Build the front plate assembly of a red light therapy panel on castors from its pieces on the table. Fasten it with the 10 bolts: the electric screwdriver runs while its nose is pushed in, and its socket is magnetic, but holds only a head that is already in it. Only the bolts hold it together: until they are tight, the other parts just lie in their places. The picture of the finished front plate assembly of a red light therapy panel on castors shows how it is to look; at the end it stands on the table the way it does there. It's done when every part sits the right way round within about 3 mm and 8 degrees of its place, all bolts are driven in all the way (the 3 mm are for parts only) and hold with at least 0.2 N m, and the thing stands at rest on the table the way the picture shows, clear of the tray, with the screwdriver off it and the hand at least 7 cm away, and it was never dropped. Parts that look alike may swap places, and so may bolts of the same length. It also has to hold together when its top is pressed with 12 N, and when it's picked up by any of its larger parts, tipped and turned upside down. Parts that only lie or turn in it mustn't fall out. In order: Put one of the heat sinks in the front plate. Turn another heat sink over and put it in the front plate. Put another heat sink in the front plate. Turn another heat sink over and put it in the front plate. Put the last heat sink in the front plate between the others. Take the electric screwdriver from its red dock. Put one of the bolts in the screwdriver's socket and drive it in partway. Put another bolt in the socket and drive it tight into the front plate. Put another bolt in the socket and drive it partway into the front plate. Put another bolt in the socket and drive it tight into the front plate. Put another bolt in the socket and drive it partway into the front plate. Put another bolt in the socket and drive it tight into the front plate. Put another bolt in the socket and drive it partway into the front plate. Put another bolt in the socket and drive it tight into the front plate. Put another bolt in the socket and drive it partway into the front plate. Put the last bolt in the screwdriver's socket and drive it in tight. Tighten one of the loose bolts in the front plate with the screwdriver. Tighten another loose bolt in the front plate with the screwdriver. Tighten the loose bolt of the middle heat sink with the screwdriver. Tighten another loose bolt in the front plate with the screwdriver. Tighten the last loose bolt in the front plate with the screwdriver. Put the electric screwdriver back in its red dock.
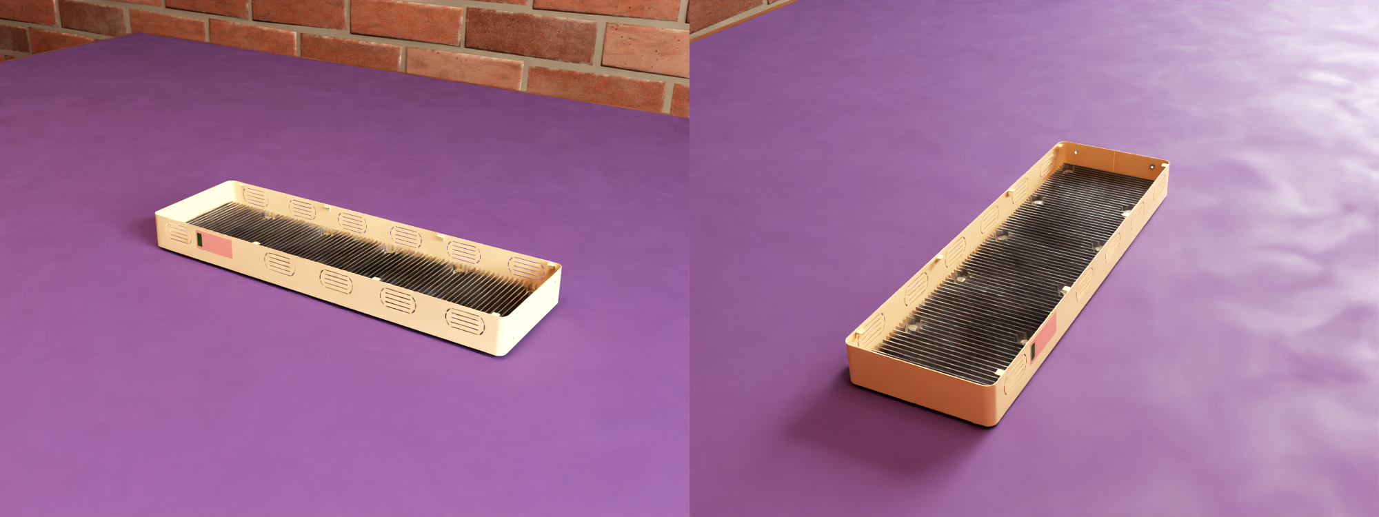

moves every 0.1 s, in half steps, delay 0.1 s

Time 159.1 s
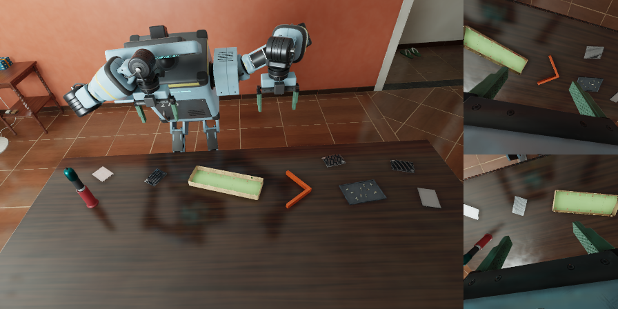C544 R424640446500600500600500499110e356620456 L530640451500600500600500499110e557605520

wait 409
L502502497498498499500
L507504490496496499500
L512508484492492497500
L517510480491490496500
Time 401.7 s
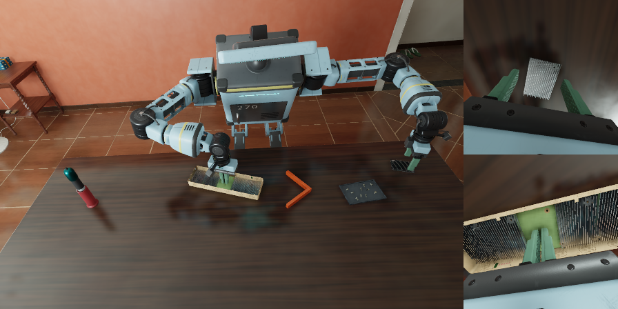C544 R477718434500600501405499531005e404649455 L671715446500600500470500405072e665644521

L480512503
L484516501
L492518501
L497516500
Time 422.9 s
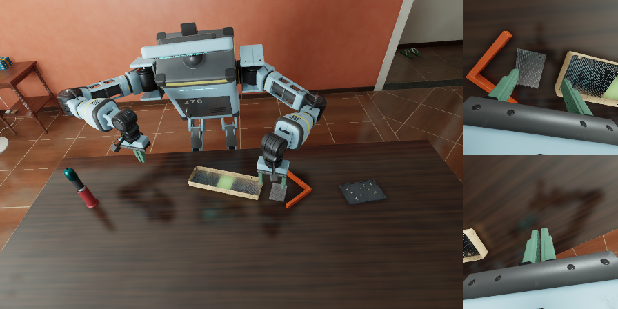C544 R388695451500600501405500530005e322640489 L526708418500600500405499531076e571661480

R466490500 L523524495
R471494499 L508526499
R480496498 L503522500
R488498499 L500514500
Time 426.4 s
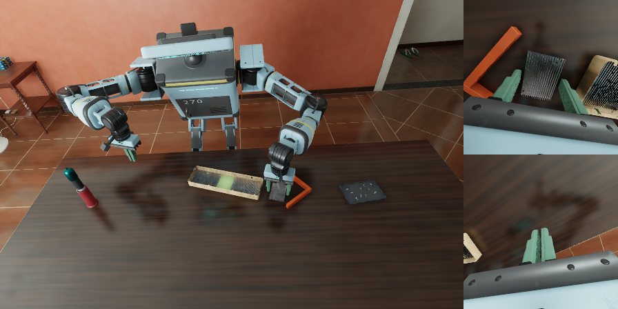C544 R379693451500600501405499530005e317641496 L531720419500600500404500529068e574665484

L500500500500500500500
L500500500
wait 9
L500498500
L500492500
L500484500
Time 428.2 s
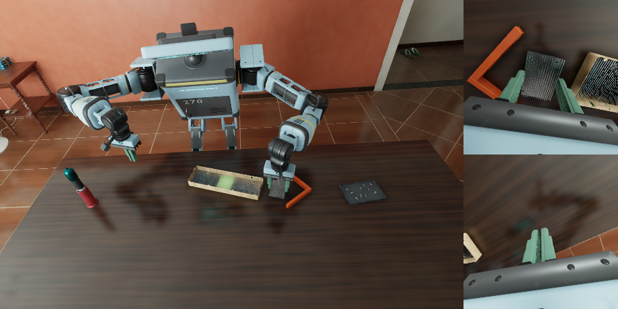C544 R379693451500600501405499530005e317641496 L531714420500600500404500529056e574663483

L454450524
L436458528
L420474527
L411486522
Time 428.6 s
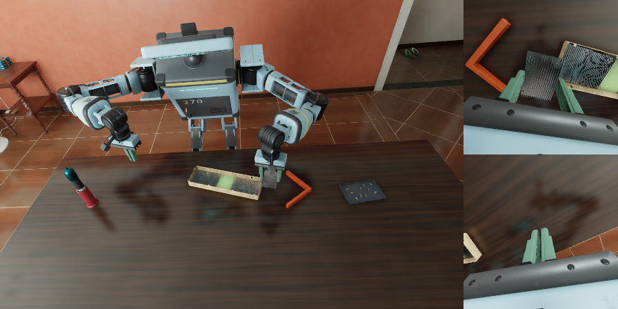C544 R379693451500600501405499530005e317641496 L521703424500600499404500529056e573660481

L403496520500502500500e453500459
L400502517
L399506514
L403508512
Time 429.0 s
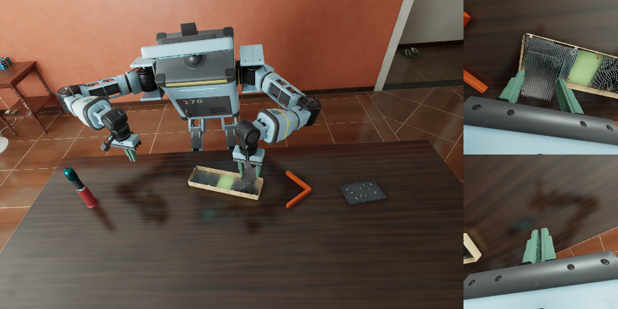C544 R379694451500600501405499530005e317641496 L500701429501600499405501530056e562660473

L410512510
L423514509
L443518508
L467522506
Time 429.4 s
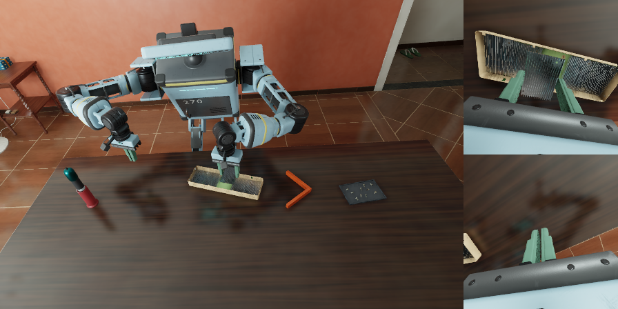C544 R379693451500600501405499530005e317641496 L481704431501600500405501530056e549663465

L486520502
L496514502
hold
hold
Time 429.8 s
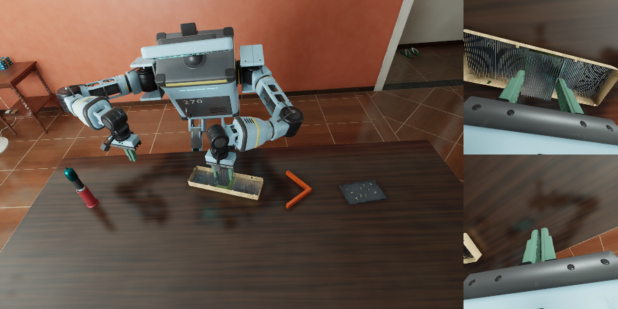C544 R379693451500600501405499530005e317641496 L476708432500600499405501530056e545665464

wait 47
L500502500
L499506502
L500508503
L500510503
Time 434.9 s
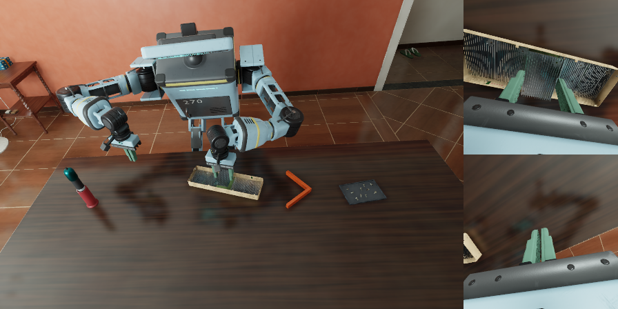C544 R379693451500600501405499530005e317641496 L476709433500600499405500530056e545665464

L502512501
L502512501
L500512503
L500510503
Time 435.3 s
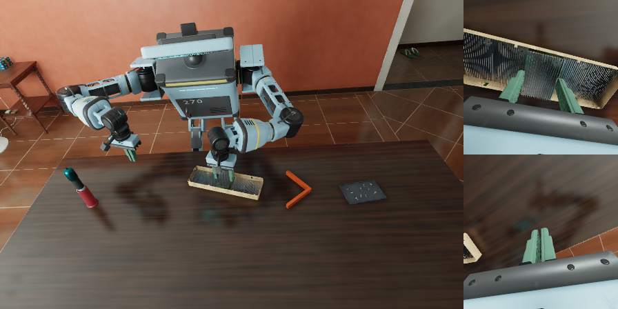C544 R379693451500600501405499530005e317641496 L476711433500600500405500530056e546667465

L502510501
L501512498
L501512498
L500512500
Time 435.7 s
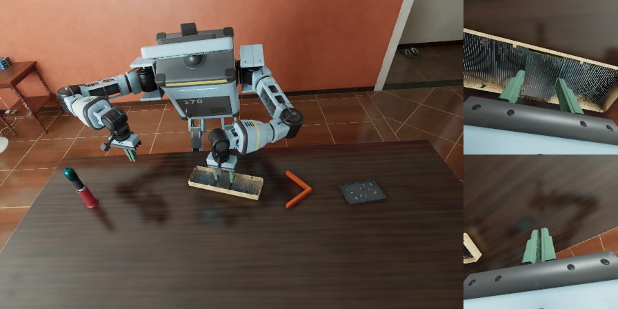C544 R379693451500600501405499530005e317641496 L477714433500600499405501530056e546668465

L500512500
L500510500
L499510502
L500508500
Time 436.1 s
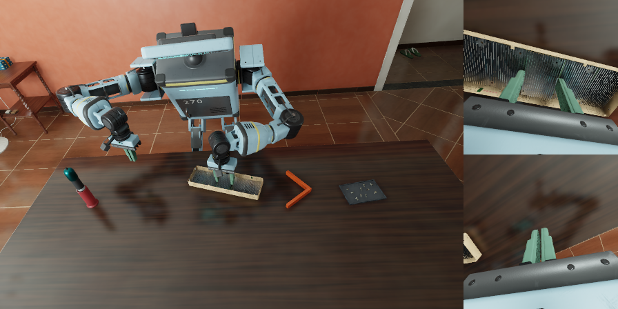C544 R379693451500600501405499530005e317641496 L477716433500600500405500530056e546669466

L500504500
L500502500
L500502500500502500514
L500500500500500500506
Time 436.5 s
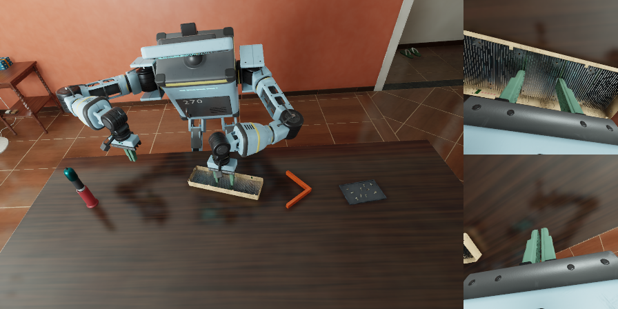C544 R379693451500600501405499530005e317641496 L477717433500600499405500530056e546670466

hold
hold
hold
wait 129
R498500499500500500540
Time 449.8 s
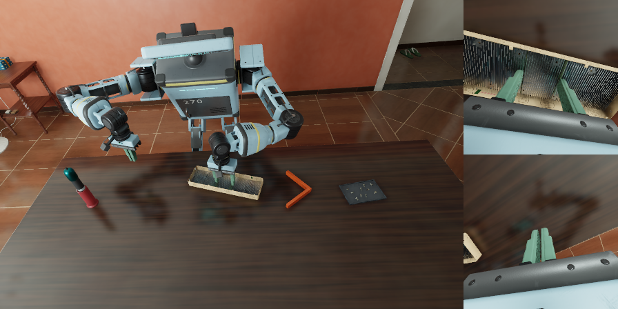C544 R379693451500600501405499530005e317641496 L477717433500600499405500530062e546670466

R495492497500500500540 L500498500
R489484492500500500540 L500496500
R478470482500500500533e497484508 L500490500
R467456474500498500500 L500486500
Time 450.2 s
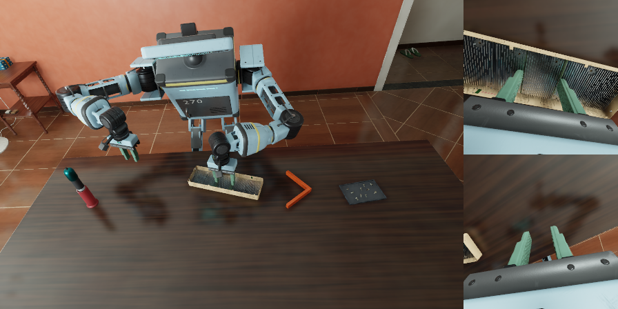C544 R378692450500600501405499530043e317640497 L477717433500600499405500530062e546669466

R455442466 L500482500
R447434460 L500478500
R442426454 L500474497
R442428454500498500500 L500476500
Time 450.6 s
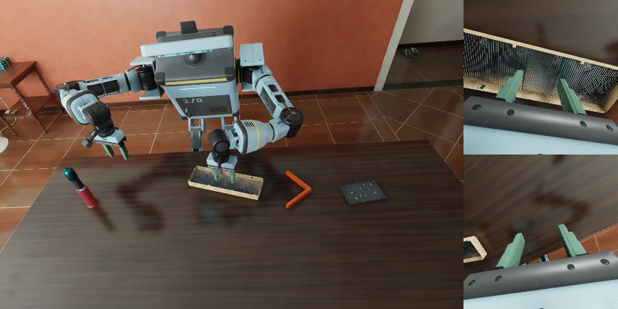C544 R369679443500600501404500529062e316636498 L477713433500600499405500530062e546667465

R441436448 L499476502
R437448443500498500500 L500476500
R431464441 L500476500
R424476441499498502500e514484483 L500474500
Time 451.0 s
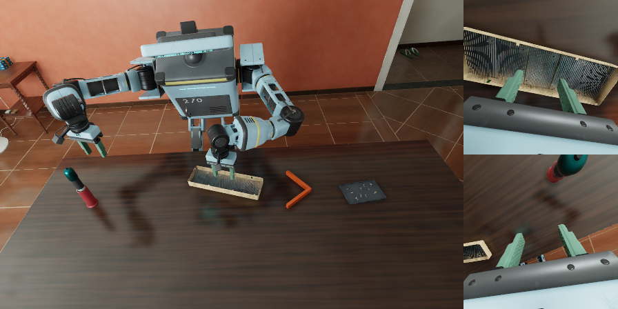C544 R355665432501600501404500528062e318633496 L477707433500600499405500530062e546664465

R427484444 L500474500
R434486448 L501476498e503478492
R446492459e519492479 L501482498
R462494471497500500500 L502486501e503476495
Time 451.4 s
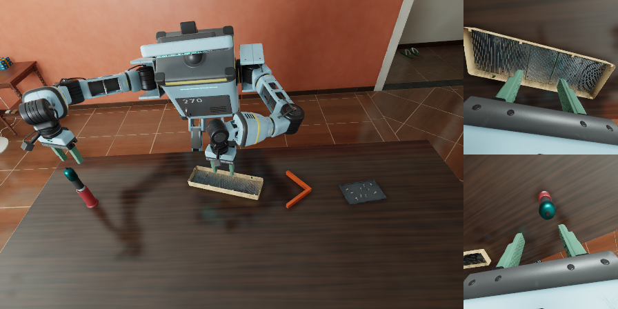C544 R340661420501600501404500527062e322630491 L477702433500600499405500530062e546661464

R478494482 L502488501
R492500494 L502496501
hold
hold
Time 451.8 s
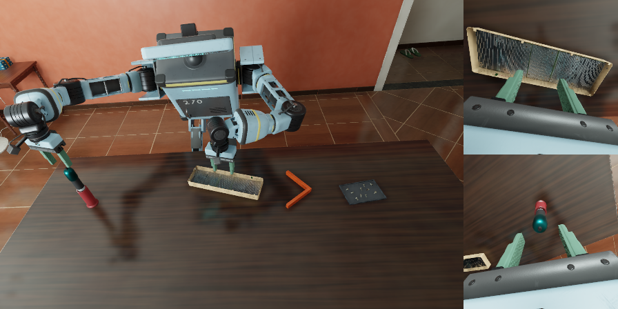C544 R334660416501600500404501527062e324629489 L477700433500600499405501530062e547657463

hold
R500500500
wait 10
R500504500
R500510500
R500522500
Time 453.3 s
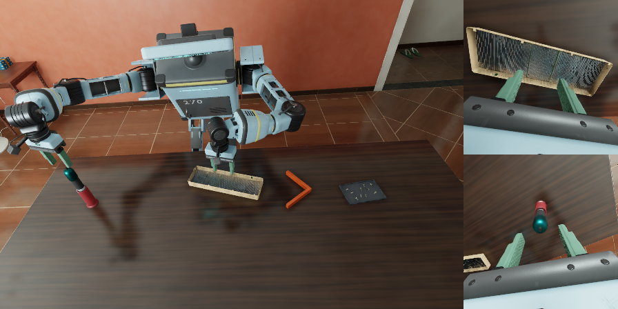C544 R334660415500600499404501527062e324629489 L477700433500600499405500530062e547657463

R502530501
R500540503
R500546503
R502548501
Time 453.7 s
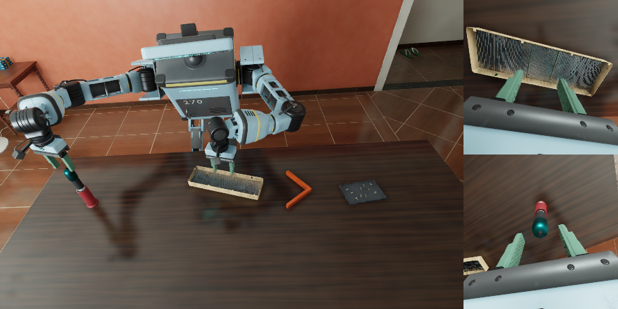C544 R334667416500600500404500527062e323632490 L477700433500600499405500530062e547657463

R501548498
R498546499
R500540500
R502530501
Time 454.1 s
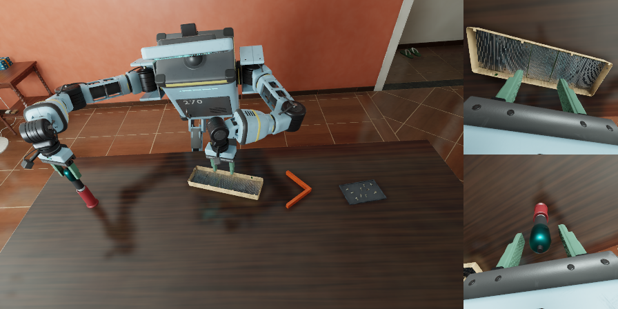C544 R334677416500600500404500527062e321636491 L477700433500600499405500530062e547657463

R503522500
R501514498
R501508498
R500504500
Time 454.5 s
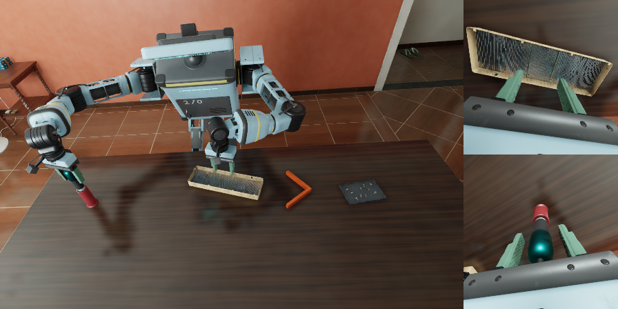C544 R335682416500600500404500527062e320638491 L477700433500600499405500530062e547657463

hold
hold
R500500500500498500460
R500500500500500500460
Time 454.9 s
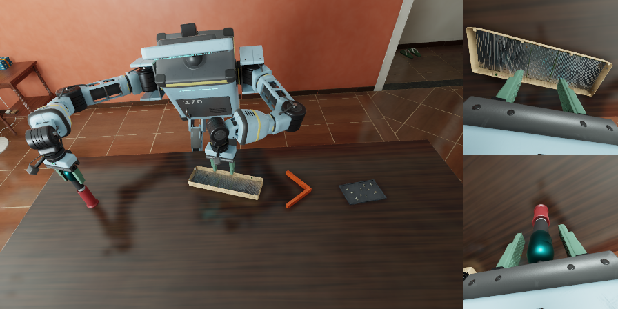C544 R335683416500600499404501527062e320638492 L477700433500600499405500530062e547657463

R500500500500500500462
hold
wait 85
R500496500
R500490500
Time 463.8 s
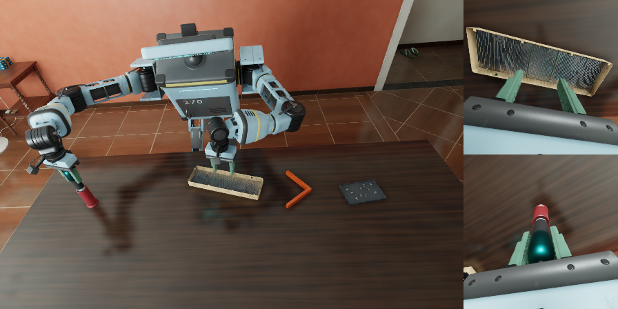C544 R335683416500600499404500526034e320638492 L477700433500600499405500530062e547657463

R500476500
R500464500
R500450500 L500500500
R500442500
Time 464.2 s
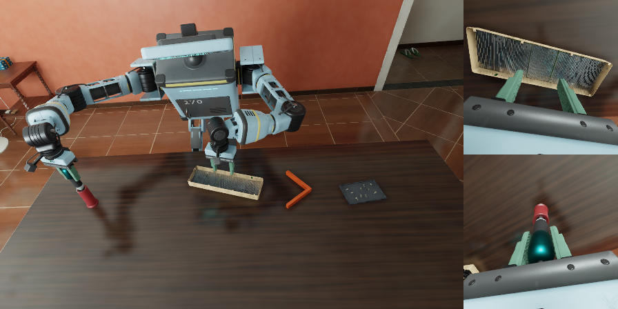C544 R334679416500600500404501526034e321637491 L477700433500600499405500530062e547657463

R500438500e510470493
R500436500
R500436500
R500440500
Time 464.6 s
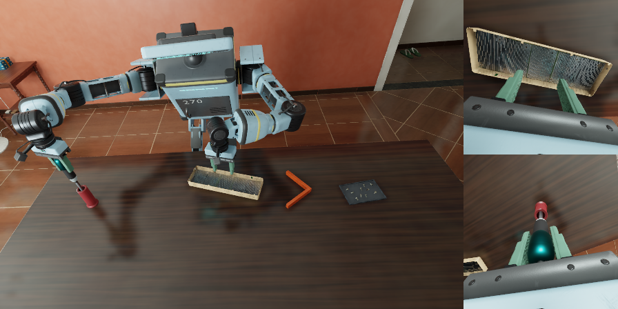C544 R334666416501600499404501526034e323631490 L477700433500600499405500530062e547657463

R503450500
R502464501 L500500500500500500460
R502478501 L503500500500498500460
R508486503500498500500 L508500499500492500460
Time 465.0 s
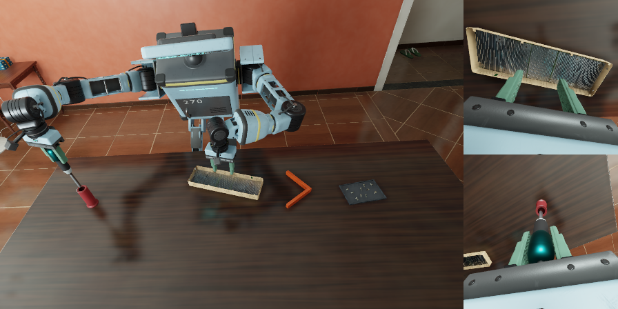C544 R335655416500600500404501526034e325627488 L477700433500600499405500530058e547657463

R523488506500492500500 L521502495500484500465
R543486508500484500500 L535504493500474500500
R567488513500478500500 L542504488500466500500
R585492518500472500500 L549504486500460500500
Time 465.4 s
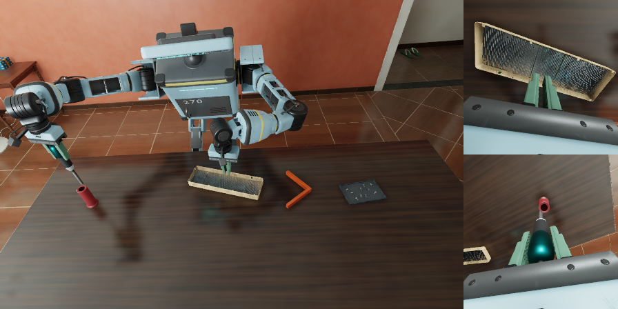C544 R340652417500600499402500520034e326626488 L481700432501600500402501518008e550658465

R594494523502468501500e510490493 L552506485500456500500
R600492522500466500500e516478492 L553504484500456500500
R603492521501464498500e520474489 L553504484500456500500
R601494523501464498500 L553504484500456500500
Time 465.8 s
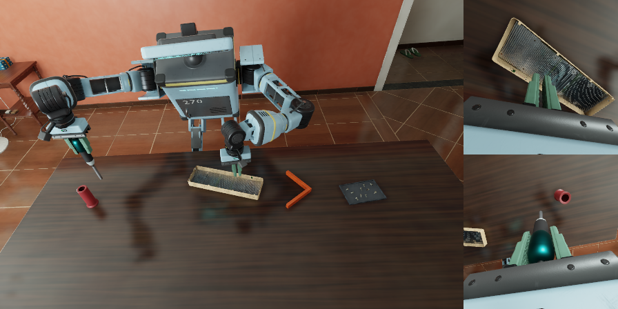C544 R360651421500600499400500497034e328624486 L492701429500600500401500486008e557658469

R601496523500466500500 L552504483500456500500
R604500522500466500500 L553504484500456500500
R604500520500466500500e540486472 L553504484500456500500
R603500521501464498500 L553506484500456500500
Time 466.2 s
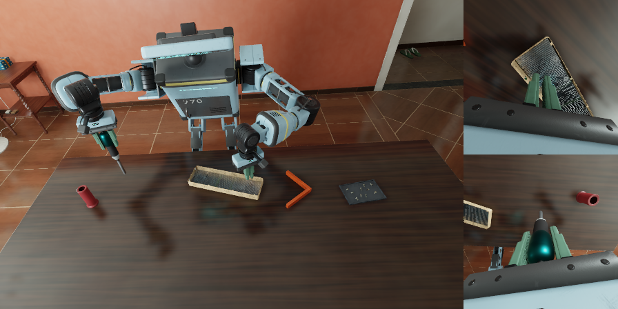C544 R383651426500600500405500470034e334621481 L504702425500600500412500453008e563658473

R601496523501464498500 L552506485500456500500
R600494524500466500500 L552506485498456499500
R600496524500466500500 L552506485500456500500
R600496524500466500500e561484472 L552504485500456500500
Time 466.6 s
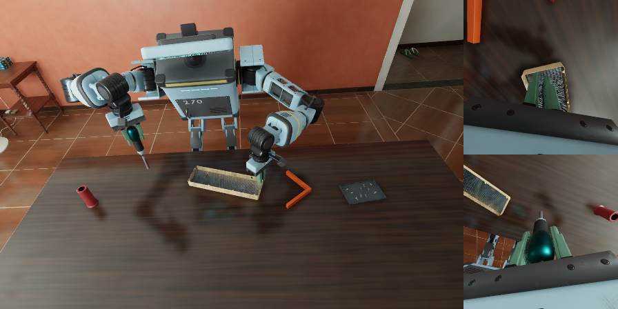C544 R405650431500600500416500446034e345618474 L516704421500600500433500426008e568659477

R601498523500466500500 L552504483500456500500e517494514
R603498521500464500500 L553504481500456500500
R602496518501464498500 L552504483500458500500
R601496520501466498500 L549506486500456500500
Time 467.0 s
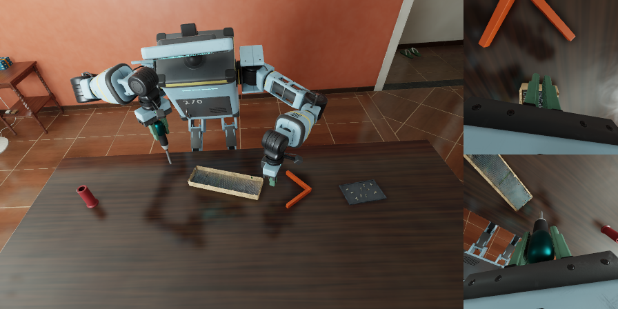C544 R428650436500600500434500425034e360615467 L527705418500600500461500408008e572659480

R598496520498466499500 L548506487500456500500
R598496520498464499500 L551506487500456500500
R592496519500468500500 L549504486500460500500
R582498516500472500500 L542504486498464499500
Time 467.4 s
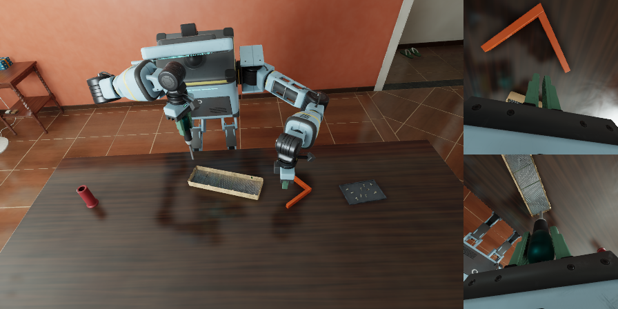C544 R450650440500600500456500410034e379614463 L538706414500600501494501400008e574659482

R565498512498478499500 L531502490498472499500
R545498510498484499500e539492503 L522502493501482498500
R523498506500492500500 L511500495501490498500
R506498502 L501500498
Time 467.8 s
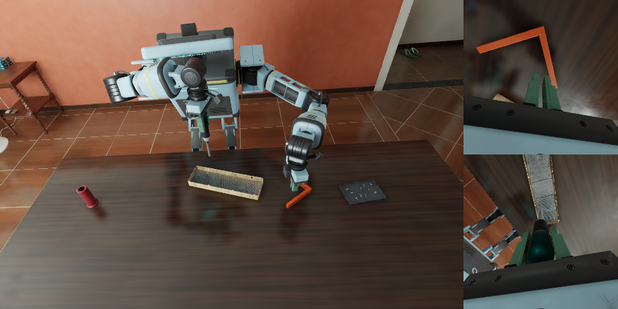C544 R465650443500600500473500404034e392613463 L546707412500600501516501401008e575659483

hold
R500498500
hold
hold
B500501500
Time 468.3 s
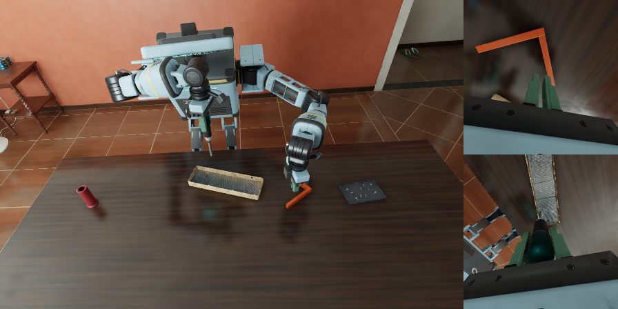C544 R466650444500600500473500404034e393613463 L546707412500600501517501401008e574659483

B500505500
B500511500
B500517500
L504502501 B500521500
